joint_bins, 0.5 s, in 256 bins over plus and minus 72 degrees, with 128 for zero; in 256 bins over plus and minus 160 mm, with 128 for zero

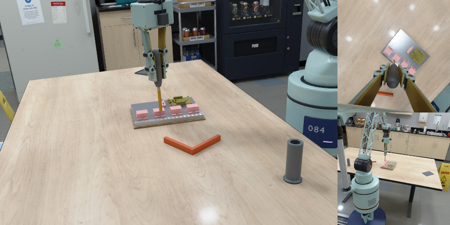R joints 56 23 115 0 42 -124, 391 -533 193, 0 0 -100, -93 37 0, 31. Torso joints 5. Base. Camera 1488 57 550, -83 -42 -38, -43 90 -6

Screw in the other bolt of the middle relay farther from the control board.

128 129 128 128 127 128 1 128 128 128 128
